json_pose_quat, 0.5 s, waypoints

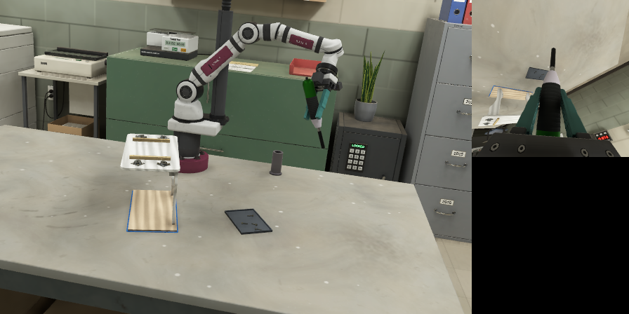R 185 449 298, 59 -13 -80, 58 76 29, 36. Camera 1778 473 669, -94 -15 -32, -19 98 9
{"arm": {"position": [0.185, 0.449, 0.298], "rotation": [0.314, 0.341, 0.885, 0.046], "gripper": 0.036}}

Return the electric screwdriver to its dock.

{"arm": {"position": [0.065, 0.437, 0.268], "rotation": [0.314, 0.277, 0.908, 0.014], "gripper": 0.001}}
